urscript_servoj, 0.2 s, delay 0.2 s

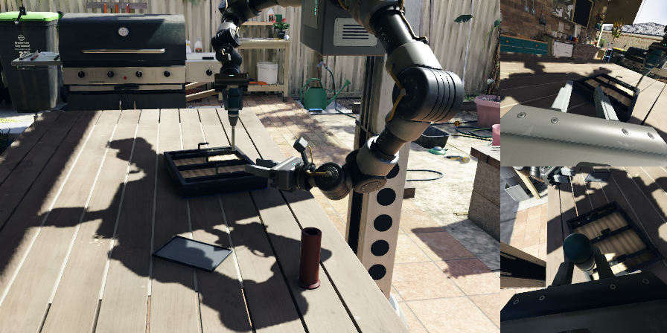R joints 73 46 -114 124 -19 -5 -125, 354 -86 193, -5 77 -64, 100 7 0, 36. L joints -21 59 -55 102 45 32 -140, 312 322 132, 81 -58 -2, -58 -81 1, 40. Torso joints 844. Base. Camera 407 1458 543, -7 -94 -34, -100 7 2
servoj([1.2691, 0.8071, -1.9832, 2.1643, -0.3276, -0.0878, -2.1832]) # right
rq_move(171) # right
servoj([-0.3719, 1.0375, -0.9680, 1.7793, 0.7820, 0.5561, -2.4435]) # left
rq_move(161) # left
set_torso([0.844])
set_base([0.000, 0.000, 0.0000])

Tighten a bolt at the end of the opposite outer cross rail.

servoj([1.2693, 0.8092, -1.9796, 2.1686, -0.3310, -0.0897, -2.1816]) # right
rq_move(194) # right
